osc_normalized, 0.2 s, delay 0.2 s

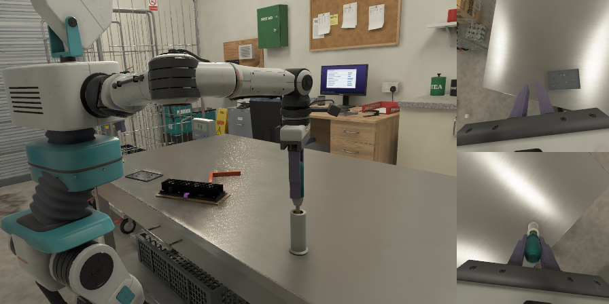R 242 -624 162, 1 0 -100, -96 -27 -1, 30. L 459 343 215, 25 19 -95, 7 -98 -17, 21. Base. Camera -490 -983 472, 77 59 -25, 59 -80 -6

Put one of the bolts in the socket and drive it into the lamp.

[0.008, 0.002, 0.231, 0.000, 0.000, 0.000, 1.00, -0.067, -0.155, -0.216, -0.057, 0.073, -0.012, 0.54, 0.000, 0.000, 0.000]
